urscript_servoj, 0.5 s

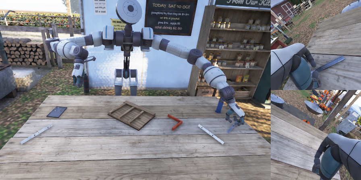R joints 82 76 -64 126 50 -73 63, 631 -363 255, 0 0 -100, 98 -18 0, 0, tips 24 50 133, 27 67 136, 9 55 88. L joints 90 61 -93 49 69 -36 46, 784 801 26, -1 -1 -100, -75 -66 1, 6, tips 25 -39 132, 27 -76 134, 9 -53 91. Torso joints 483. Base. Camera 1712 -74 750, -90 10 -43, 8 100 5
servoj([1.4379, 1.3305, -1.1109, 2.2040, 0.8733, -1.2760, 1.1029]) # right
rq_move(255) # right
set_thumb([0.024, 0.050, 0.133]) # right
set_index([0.027, 0.067, 0.136]) # right
set_middle([0.009, 0.055, 0.088]) # right
servoj([1.5699, 1.0701, -1.6199, 0.8573, 1.2080, -0.6276, 0.8024]) # left
rq_move(243) # left
set_thumb([0.025, -0.039, 0.132]) # left
set_index([0.027, -0.076, 0.134]) # left
set_middle([0.009, -0.053, 0.091]) # left
set_torso([0.483])
set_base([0.000, 0.000, 0.0000])

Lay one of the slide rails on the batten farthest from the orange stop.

servoj([1.4375, 1.3306, -1.1109, 2.2030, 0.8750, -1.2747, 1.1024]) # right
set_thumb([0.025, 0.051, 0.133]) # right
set_index([0.027, 0.066, 0.135]) # right
servoj([1.5586, 1.0447, -1.6156, 0.8159, 1.2089, -0.6108, 0.7943]) # left
rq_move(235) # left
set_thumb([0.024, -0.037, 0.133]) # left
set_index([0.026, -0.079, 0.135]) # left
set_middle([0.009, -0.054, 0.093]) # left
